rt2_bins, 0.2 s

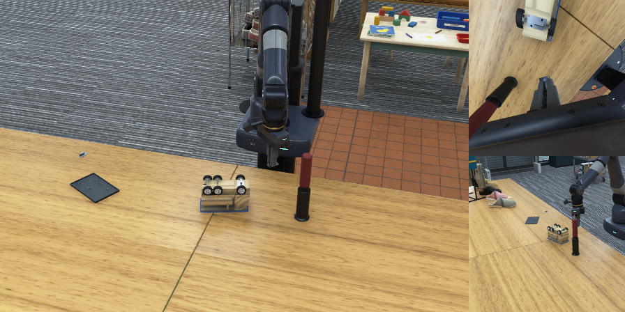R 465 101 138, -1 0 -100, -67 -74 0, 5. Base. Camera 2003 400 1120, -82 -23 -53, -27 96 1

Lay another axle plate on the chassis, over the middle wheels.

0 137 112 129 126 128 65 255 128 128 128
